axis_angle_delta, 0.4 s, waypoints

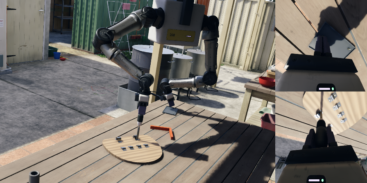R 388 -353 191, 0 0 -100, 92 -39 0, 31. L -77 127 35, 10 44 -89, 97 -23 0, 2. Base. Camera 1803 -1072 801, -86 41 -30, 39 91 13

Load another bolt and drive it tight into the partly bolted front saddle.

right position: 0.0 0.0 -0.4; rotation: 0.18 -0.93 -0.33 0.2; gripper: 0.0
left position: -0.1 0.0 1.7; rotation: 0.70 -0.70 -0.09 0.2; gripper: 0.3
base: 0.0 0.0 0.0
